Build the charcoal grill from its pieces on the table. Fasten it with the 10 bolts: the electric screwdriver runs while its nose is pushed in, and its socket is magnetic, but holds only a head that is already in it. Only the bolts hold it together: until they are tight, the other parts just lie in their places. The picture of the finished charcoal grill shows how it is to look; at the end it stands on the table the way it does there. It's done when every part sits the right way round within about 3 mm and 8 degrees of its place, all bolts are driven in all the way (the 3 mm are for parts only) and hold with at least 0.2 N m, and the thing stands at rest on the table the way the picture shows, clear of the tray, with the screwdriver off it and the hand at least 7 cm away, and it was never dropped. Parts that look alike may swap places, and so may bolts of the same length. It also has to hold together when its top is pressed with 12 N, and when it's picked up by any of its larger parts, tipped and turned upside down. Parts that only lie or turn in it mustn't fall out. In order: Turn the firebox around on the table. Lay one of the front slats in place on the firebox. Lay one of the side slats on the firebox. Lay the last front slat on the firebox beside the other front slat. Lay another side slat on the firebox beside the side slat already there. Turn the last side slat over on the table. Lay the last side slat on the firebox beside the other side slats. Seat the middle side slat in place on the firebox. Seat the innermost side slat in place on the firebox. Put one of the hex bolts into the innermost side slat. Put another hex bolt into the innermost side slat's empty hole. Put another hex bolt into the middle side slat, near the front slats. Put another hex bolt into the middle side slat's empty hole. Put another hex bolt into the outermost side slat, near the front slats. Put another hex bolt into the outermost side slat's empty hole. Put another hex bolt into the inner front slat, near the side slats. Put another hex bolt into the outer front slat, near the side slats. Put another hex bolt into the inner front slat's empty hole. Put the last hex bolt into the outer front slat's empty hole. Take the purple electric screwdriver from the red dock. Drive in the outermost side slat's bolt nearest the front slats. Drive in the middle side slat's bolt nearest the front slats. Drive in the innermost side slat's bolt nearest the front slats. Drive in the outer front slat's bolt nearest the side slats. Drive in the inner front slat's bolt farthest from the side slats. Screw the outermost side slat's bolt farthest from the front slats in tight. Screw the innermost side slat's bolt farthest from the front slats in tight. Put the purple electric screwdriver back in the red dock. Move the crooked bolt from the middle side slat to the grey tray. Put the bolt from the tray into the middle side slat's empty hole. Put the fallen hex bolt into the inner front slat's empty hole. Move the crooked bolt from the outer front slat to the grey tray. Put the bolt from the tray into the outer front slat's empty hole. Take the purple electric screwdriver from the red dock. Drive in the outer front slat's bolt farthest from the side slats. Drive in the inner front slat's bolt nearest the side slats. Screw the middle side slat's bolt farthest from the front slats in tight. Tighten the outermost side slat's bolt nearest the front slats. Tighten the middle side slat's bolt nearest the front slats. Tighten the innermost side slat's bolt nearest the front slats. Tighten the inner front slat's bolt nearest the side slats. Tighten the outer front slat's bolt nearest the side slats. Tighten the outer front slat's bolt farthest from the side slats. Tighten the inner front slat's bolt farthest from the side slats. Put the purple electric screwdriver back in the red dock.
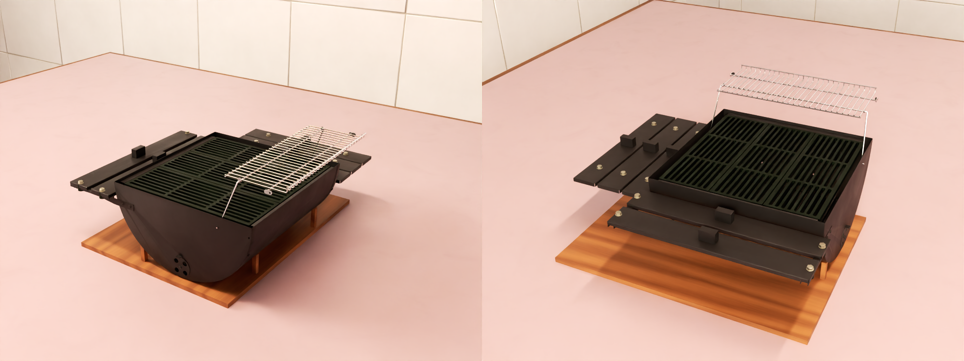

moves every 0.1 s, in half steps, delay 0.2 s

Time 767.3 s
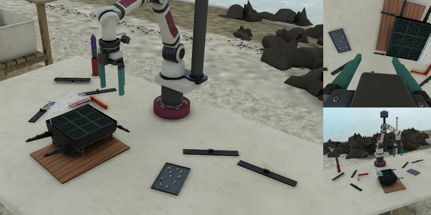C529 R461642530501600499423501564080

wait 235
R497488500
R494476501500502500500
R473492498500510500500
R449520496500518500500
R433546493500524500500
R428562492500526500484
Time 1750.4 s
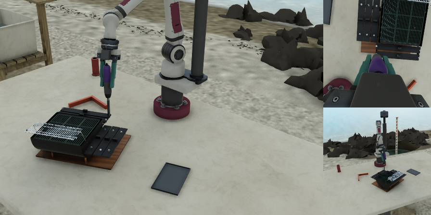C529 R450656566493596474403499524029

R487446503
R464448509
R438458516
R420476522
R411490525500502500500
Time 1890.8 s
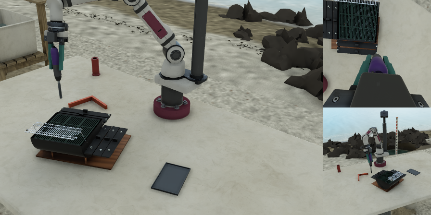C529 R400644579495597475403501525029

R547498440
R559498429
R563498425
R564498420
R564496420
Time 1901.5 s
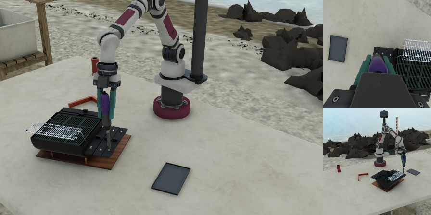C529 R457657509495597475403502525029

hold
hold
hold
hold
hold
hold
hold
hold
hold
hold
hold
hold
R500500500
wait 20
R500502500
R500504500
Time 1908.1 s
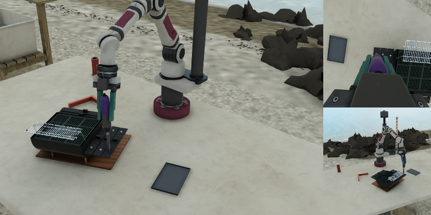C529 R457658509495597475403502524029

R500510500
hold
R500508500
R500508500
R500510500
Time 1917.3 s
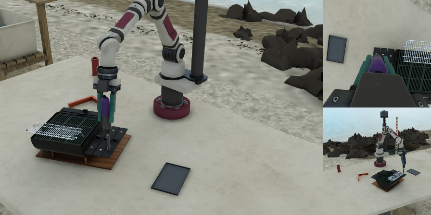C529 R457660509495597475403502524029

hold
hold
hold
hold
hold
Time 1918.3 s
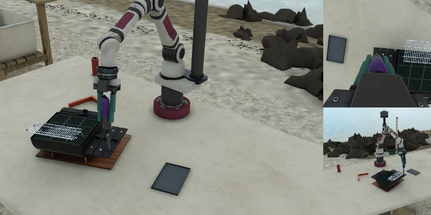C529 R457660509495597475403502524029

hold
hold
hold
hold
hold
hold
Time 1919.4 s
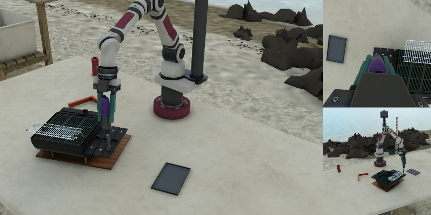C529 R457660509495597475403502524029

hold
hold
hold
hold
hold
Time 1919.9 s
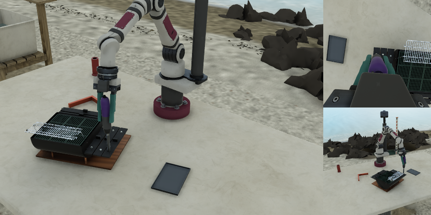C529 R457660509495597475403502524029

hold
hold
hold
hold
hold
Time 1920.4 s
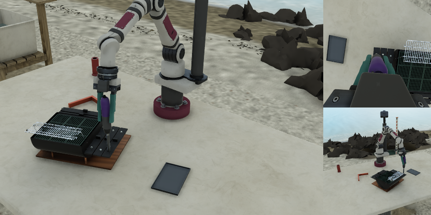C529 R457660509495597475403502524029

hold
hold
hold
hold
hold
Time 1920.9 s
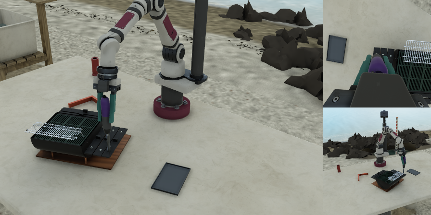C529 R457660509495597475403502524029

hold
hold
hold
hold
hold
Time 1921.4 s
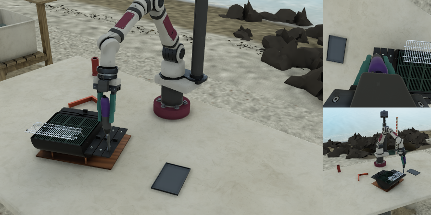C529 R457660509495597475403502524029

hold
hold
hold
hold
R500502500
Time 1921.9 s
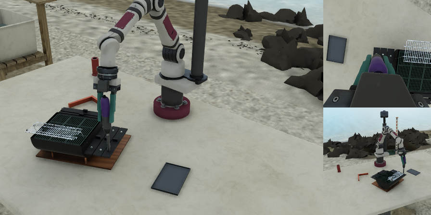C529 R457660509495597475403502524029

R501492498
R500478500
R497458500
R486442504
R468442510
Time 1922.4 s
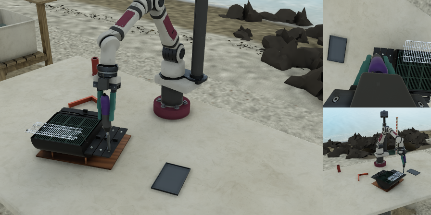C529 R456655509495597475403502524029

R449452515499500502500
R436472517
R439492517
R456502513
R474504507
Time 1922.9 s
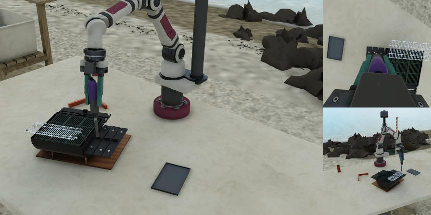C529 R444646512496597475403502524029

hold
hold
hold
hold
hold
hold
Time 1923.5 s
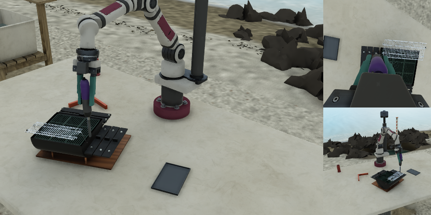C529 R440647513495597475403501524029

hold
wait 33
R500504500499500502500
R500512500500500503500
R503520500
R506528499
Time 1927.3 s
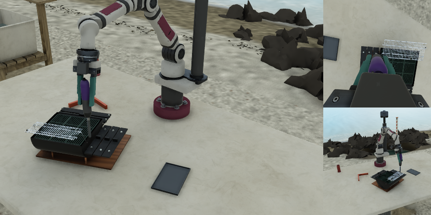C529 R440648513494597475403500525029

R506530499
R502528501
R502522501
R500516500
R500510500
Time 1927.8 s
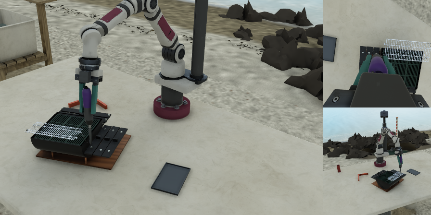C529 R441655513494597475403500525029

hold
hold
R500500500
hold
hold
hold
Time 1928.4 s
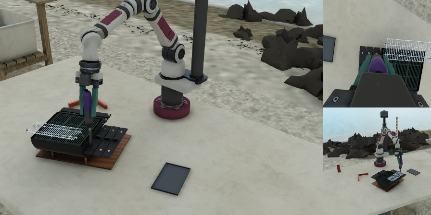C529 R441657513494597475403500525029

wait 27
R500498500498500499500
R500498500497500497500
R499498502
R497498503
hold
R499498502
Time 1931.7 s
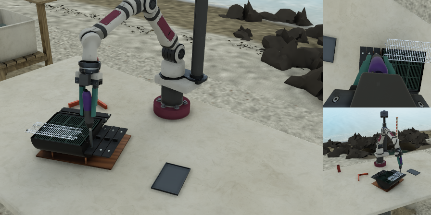C529 R441657513495596474403501524029

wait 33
R500500500
R500502500
R500504500
R500504500
R500506500
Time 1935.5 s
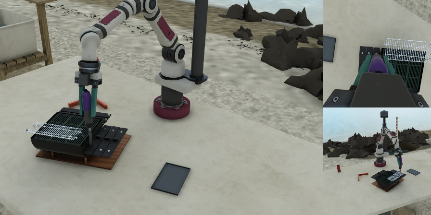C529 R441657513495596474403501525029

R499508502
R502510501
hold
R500506500
hold
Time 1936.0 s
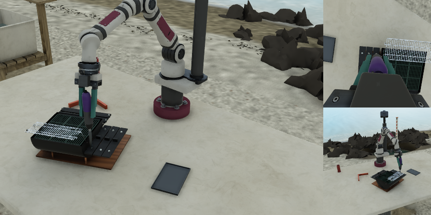C529 R441658514495596474403501525029

hold
hold
R501504498
hold
hold
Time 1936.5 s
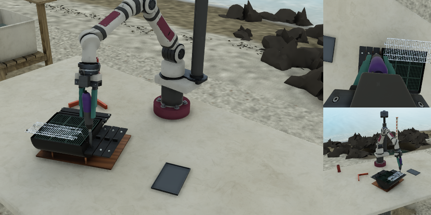C529 R441659514495596474403502524029

hold
R500502500
R500500500
hold
hold
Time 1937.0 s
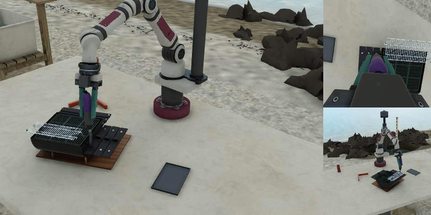C529 R441659513495596474403501525029

hold
hold
hold
hold
hold
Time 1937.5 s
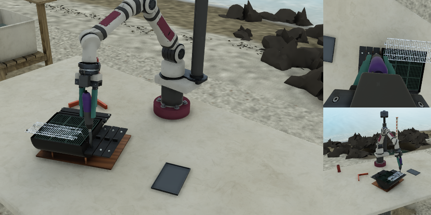C529 R441658513495596474403501525029

hold
hold
hold
hold
hold
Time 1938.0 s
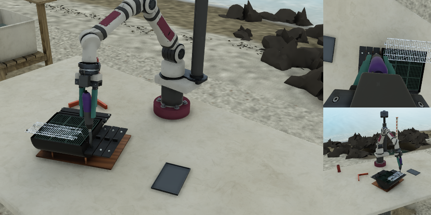C529 R441658513495596474403501525029

hold
R500504500
R500506500
R500508500
R500510500
hold
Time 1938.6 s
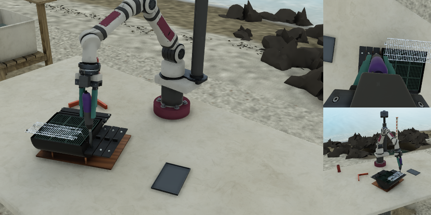C529 R441659514495596474403501525029

R500508500
R500508500
hold
R501508498
hold
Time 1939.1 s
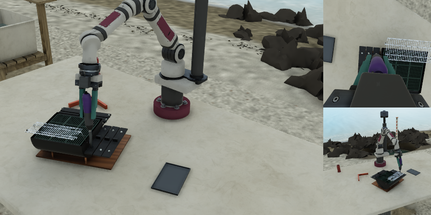C529 R441659514495596474403501525029

R500508500
R500508500
R500508500
hold
R500510500
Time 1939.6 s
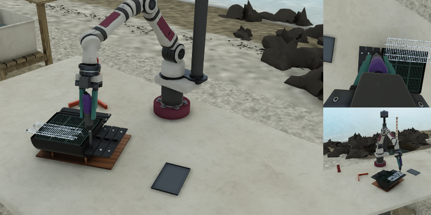C529 R441660514495596474403501524029

hold
hold
hold
hold
hold
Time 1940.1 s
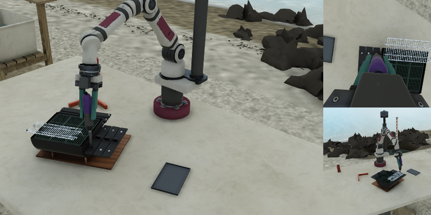C529 R441660514495596474403501524029

hold
hold
hold
hold
hold
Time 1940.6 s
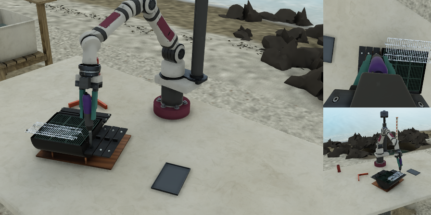C529 R441660514495596474403501524029

hold
hold
hold
hold
hold
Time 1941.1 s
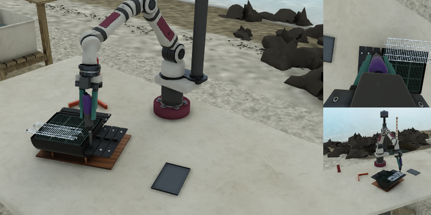C529 R441660514495596474403501524029

hold
hold
hold
hold
hold
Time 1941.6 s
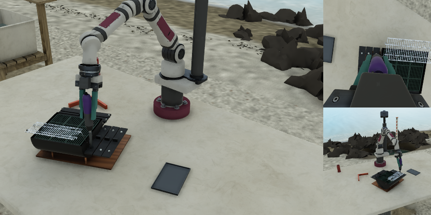C529 R441660514495596474403501524029

hold
hold
hold
hold
hold
